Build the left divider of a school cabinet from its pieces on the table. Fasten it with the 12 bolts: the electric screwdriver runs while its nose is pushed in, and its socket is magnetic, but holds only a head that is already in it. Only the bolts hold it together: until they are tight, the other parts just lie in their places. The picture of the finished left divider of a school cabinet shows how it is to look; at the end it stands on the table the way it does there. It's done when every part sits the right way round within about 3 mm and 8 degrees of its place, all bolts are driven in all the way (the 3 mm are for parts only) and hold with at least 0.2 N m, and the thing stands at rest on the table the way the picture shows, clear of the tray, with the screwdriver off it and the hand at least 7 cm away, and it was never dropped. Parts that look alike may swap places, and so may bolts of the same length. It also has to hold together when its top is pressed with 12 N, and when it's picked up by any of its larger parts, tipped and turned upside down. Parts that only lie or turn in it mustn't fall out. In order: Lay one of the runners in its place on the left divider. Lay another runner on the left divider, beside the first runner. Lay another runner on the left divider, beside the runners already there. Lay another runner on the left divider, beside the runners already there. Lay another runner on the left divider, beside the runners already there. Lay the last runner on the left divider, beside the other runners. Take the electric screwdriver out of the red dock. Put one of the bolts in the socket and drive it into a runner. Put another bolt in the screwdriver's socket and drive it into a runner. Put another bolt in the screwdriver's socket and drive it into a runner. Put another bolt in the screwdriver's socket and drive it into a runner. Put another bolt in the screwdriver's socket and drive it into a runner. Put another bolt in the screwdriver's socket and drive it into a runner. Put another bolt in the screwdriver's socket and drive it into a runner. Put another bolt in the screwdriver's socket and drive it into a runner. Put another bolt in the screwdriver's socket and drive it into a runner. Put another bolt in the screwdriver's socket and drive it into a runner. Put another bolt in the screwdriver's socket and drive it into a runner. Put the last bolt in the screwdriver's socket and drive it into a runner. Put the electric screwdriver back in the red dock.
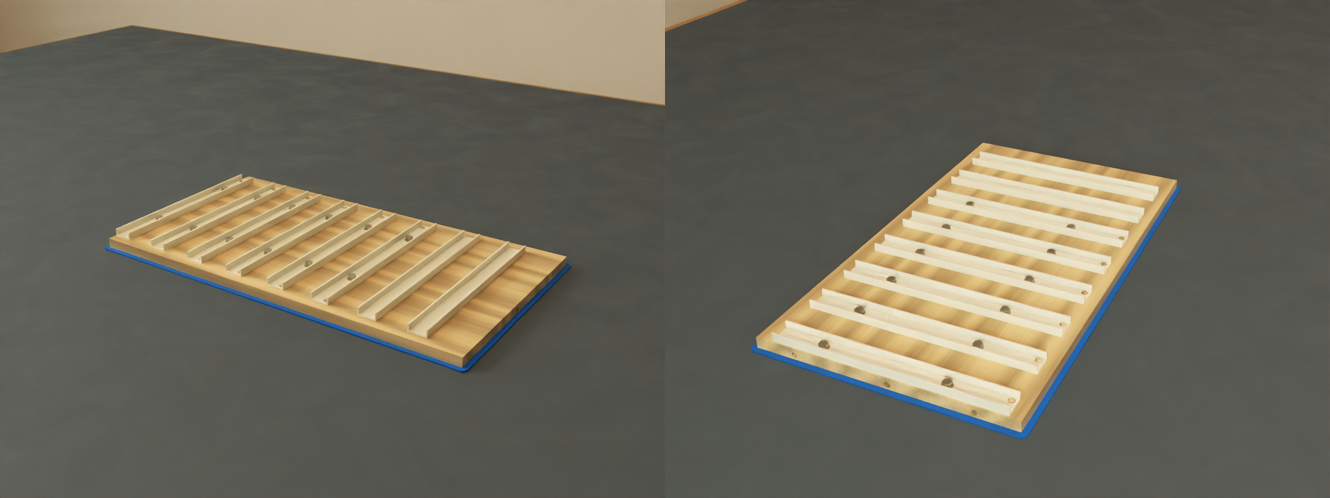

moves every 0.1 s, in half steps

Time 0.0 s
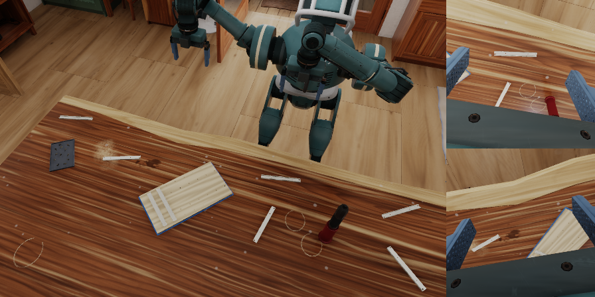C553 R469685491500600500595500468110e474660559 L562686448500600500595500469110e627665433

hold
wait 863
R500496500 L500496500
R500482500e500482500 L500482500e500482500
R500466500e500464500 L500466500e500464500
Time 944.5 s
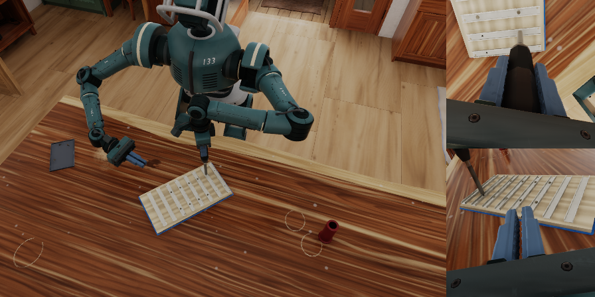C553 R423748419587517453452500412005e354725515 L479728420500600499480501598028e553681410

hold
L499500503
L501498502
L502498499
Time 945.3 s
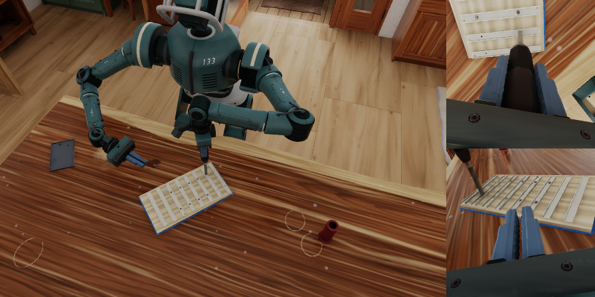C553 R423748419587517453452500412005e354725515 L480728419499600499479500598028e554682410

hold
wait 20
L500502500
L500506500
L498508501
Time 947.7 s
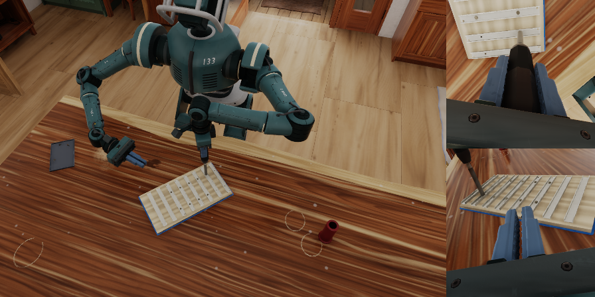C553 R423748419587517453452500412005e354725515 L480729420499600499479500598028e554682410

L500508500
L500510500
L502510499
hold
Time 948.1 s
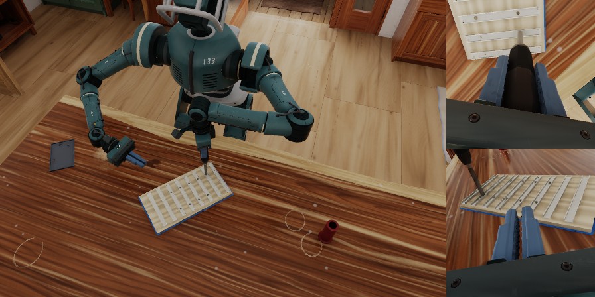C553 R423748419587517453452500412005e354725515 L480729420499600499480501598028e554682410

L503508501
hold
hold
L500510500
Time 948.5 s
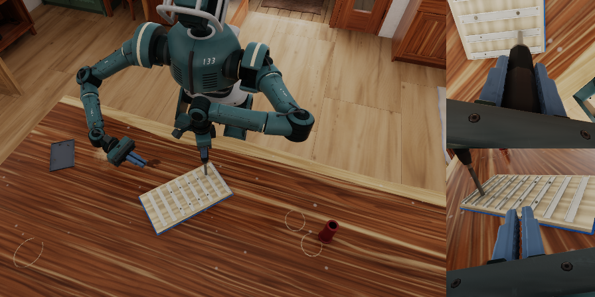C553 R423748419587517453452500412005e354725516 L480729420499600499480501598028e554682410

R494500501503500501504 L502510499
R481500507508502503500
R463500515516504505500 L503510501
R440498524529506508500
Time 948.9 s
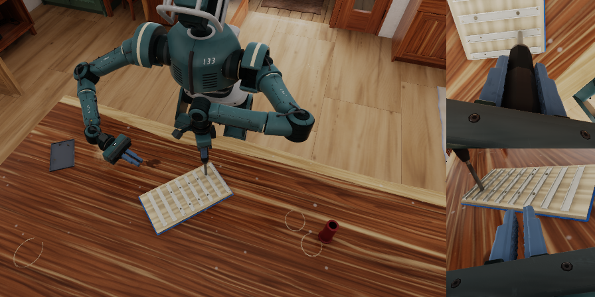C553 R419748421585522453451505413009e352721517 L480730420499600499479501598028e554683410

R419498530541508510500
R404506536555514515500 L500512500
R397512539561520518500
R398512541564526519500 L502512499
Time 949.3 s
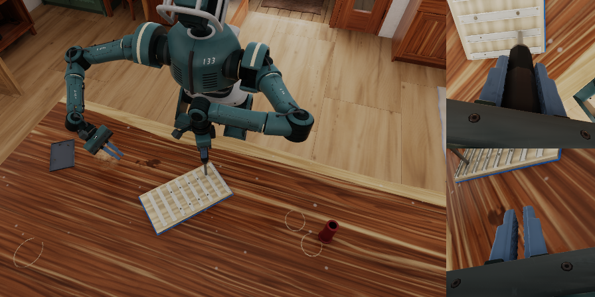C553 R399749428577548458440530425009e347706524 L480730420499600499479501598028e554683410

R398510543563530522500
R398510543561534523500
R397512544557538524500
R398516543554542526500
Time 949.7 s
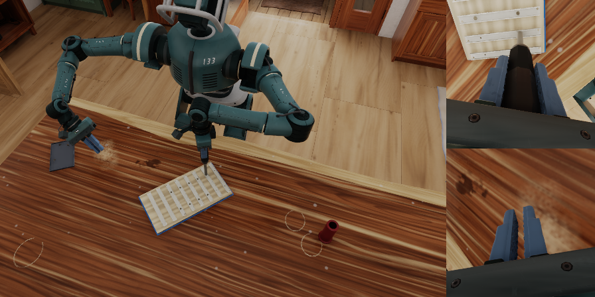C553 R376752438556577469419544462009e346698529 L480730420499600499479501598028e554683410

R401516544550546528503
R400514547548548532503
R399514548544548534496
R399518548538548535500
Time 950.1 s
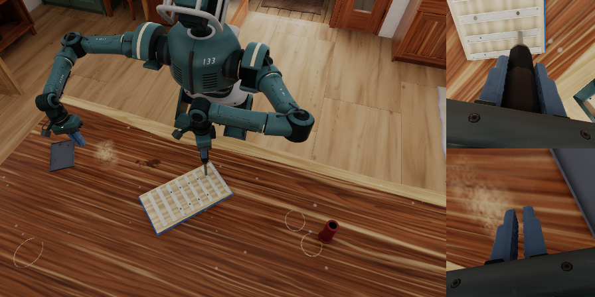C553 R351755449523596486404525513005e346695531 L480730420499600499479501598028e554683410

R399520548533546533500
R396522547524540528500
R405524542516530523500
R423530535511520517500
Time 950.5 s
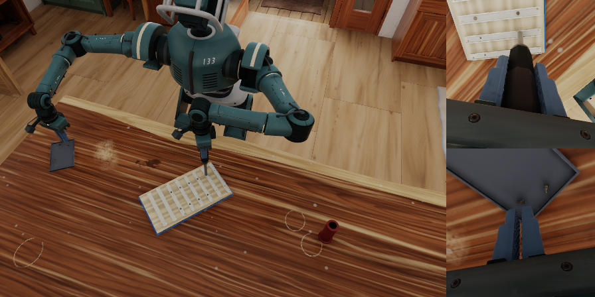C553 R329760459502600499409502541005e346694532 L480730420499600499479501598028e554683410

R447532523505510511500
R471530508502504504500
R491524500
R499512498
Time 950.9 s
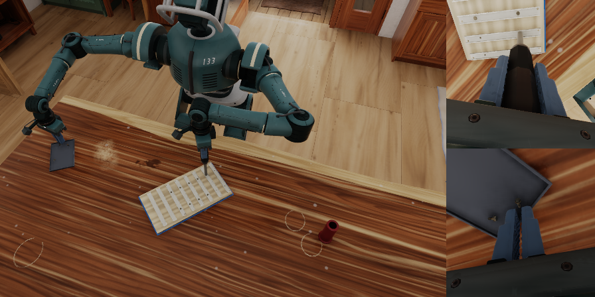C553 R324765461500600500410500544005e346695532 L480730420499600499479501598028e554683410

hold
hold
hold
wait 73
R498500496501500502504 L502502499
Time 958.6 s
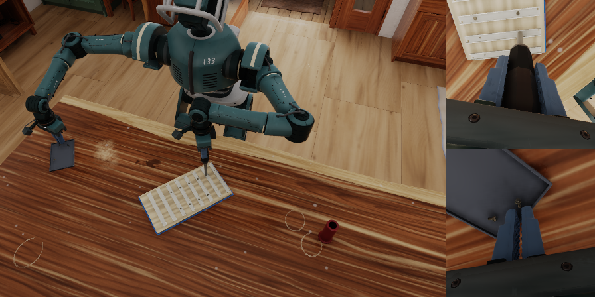C553 R324765461499600500410499544005e346696532 L480730420499600499479501598028e554683410

R495500487 L503486496
R491498478500500500500 L500468496500498500500
R486500478 L491448496497490499500
R487504484 L471438501498478501500e470460498
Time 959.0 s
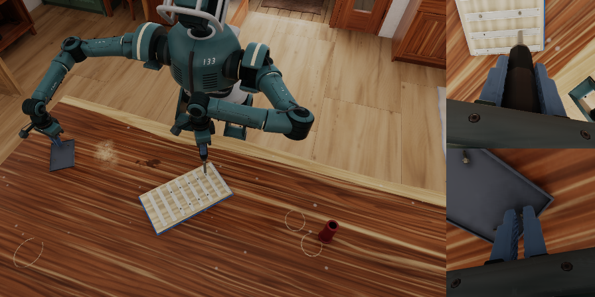C553 R322765457499600500410499544008e346698528 L479724419499600499476501597028e553680410

R494510492e498502487 L447448502500458500500
R499510498 L431460502502438499500
R498508501 L422468502500422500500
R499510503 L420472501498414501500
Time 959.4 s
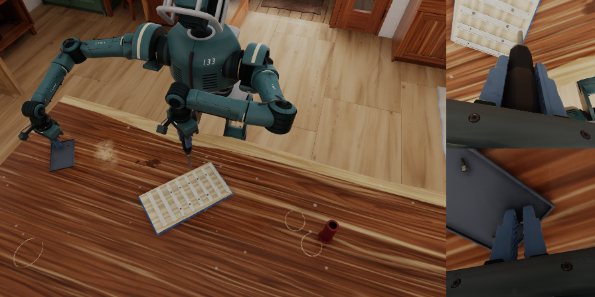C553 R321767456499600500410499544008e346698526 L465715419500600499437501578028e539671408

R500504500 L417470500498412501500
R500502500500500500492 L417470500501412502500
R500500500 L418468502501412502500
L419468503500412500500
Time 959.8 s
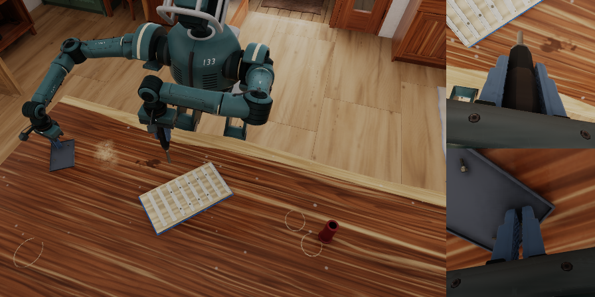C553 R321768456499600500410499544006e346698526 L445707419500600500401500514028e521664411

L417470504498416501500
R500500500 L419474503498428501500
R500498496 L420476503500446500500
R499496489 L431484502500466500500
